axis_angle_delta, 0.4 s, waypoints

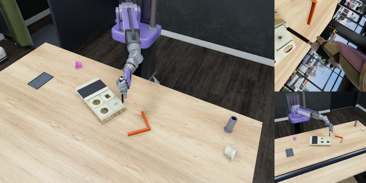R 749 308 195, 77 -57 -27, 56 82 -14, 0, tips 65 96 79, 21 44 85, 5 35 81, -11 33 77, -28 41 74. Base. Camera 1430 808 1021, -63 -33 -71, -47 88 1

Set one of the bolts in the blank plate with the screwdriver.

position: 0.0 0.1 -0.2; rotation: 0.69 0.72 0.07 0.2; thumb: -0.1 -0.1 0.2; index: 0.0 -0.2 -0.5; middle: 0.0 0.0 -0.5; ring: 0.0 0.0 -0.5; little: 0.0 0.0 -0.1
base: 0.0 0.0 0.0
